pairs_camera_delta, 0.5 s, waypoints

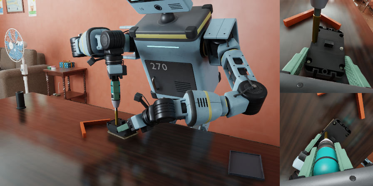R -92 8 977, 3 97 25, -19 -24 95, 35. L -46 131 1008, -63 34 70, 69 -18 71, 74. Base. Camera 414, -1 -97 -25

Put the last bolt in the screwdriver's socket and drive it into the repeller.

R: position x=+0 y=+7 z=+2 rotation rx=+0.0 ry=+0.0 rz=+0.1 grip=-35 | L: position x=+0 y=+0 z=+0 rotation rx=-0.1 ry=-0.1 rz=+0.0 grip=-10
